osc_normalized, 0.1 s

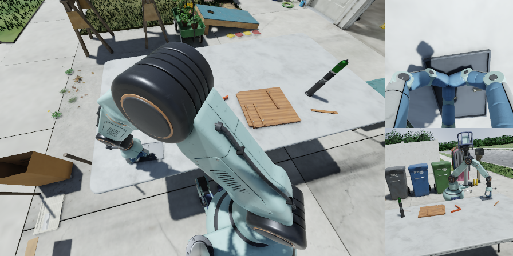R 283 407 16, -1 0 -100, 72 -70 -1, 0, tips 0 -8 132, 6 4 132, -7 3 132. Base. Head -14 62. Camera 41 195 650, 46 -11 -88, -24 -97 0

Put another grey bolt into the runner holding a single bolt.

[0.030, -0.021, 0.032, 0.001, -0.002, 0.163, 1.00, 0.000, 0.000, 0.000, 0.000, 0.000, 0.000, 0.000, 0.000, 0.000, 0.000, 0.000, 0.000, 0.000, 0.000]
